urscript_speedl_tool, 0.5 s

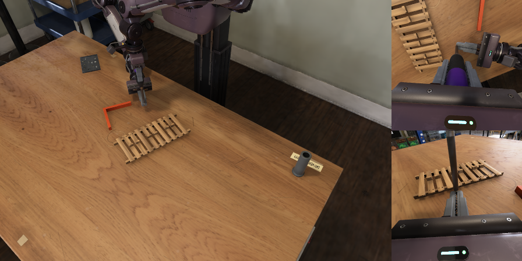R -228 906 971, 29 28 -91, -95 0 -31, 2. L -226 743 960, 0 100 0, -31 0 95, 31. Base. Camera 964, 1 75 66, 100 -1 0

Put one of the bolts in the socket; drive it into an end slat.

speedl(in_tool([0.000, 0.000, 0.000, 0.00, 0.00, 0.00]), a=5) # right
rq_move(255) # right
speedl(in_tool([-0.001, -0.001, -0.001, 0.01, 0.00, -0.96]), a=5) # left
rq_move(255) # left
set_base([0.000, 0.000, 0.000])
